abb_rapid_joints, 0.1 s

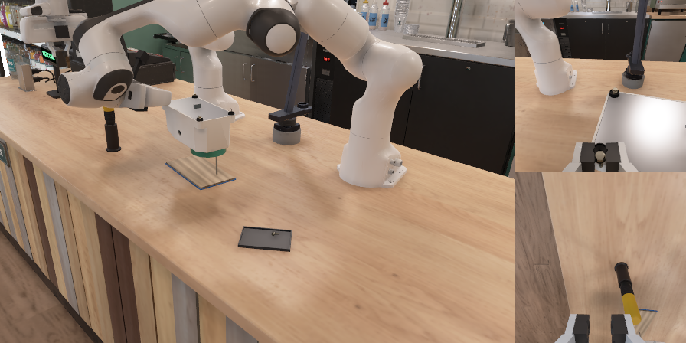R joints -5 -4 -8 128 6 55 -106, 562 -466 300, 2 8 -100, -100 1 -2, 17. L joints 22 57 19 64 39 119 48, 451 -97 230, -97 -12 -20, -12 99 -2, 8. Camera 1115 960 547, -65 -64 -42, -71 70 2
T_ROB_R: MoveAbsJ [-5.3,-4.1,-8.1,128.4,5.5,55.5,-105.9], vmax, fine, tool0;
T_ROB_R: g_MoveTo 17.2;
T_ROB_L: MoveAbsJ [22.0,56.7,19.0,64.2,38.5,118.8,47.6], vmax, fine, tool0;
T_ROB_L: g_MoveTo 8.2;

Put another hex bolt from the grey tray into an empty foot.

T_ROB_R: MoveAbsJ [-5.3,-4.2,-8.1,128.5,5.4,55.3,-105.7], vmax, fine, tool0;
T_ROB_L: MoveAbsJ [21.9,54.4,19.2,68.6,38.6,116.5,45.4], vmax, fine, tool0;
T_ROB_L: g_MoveTo 0.0;
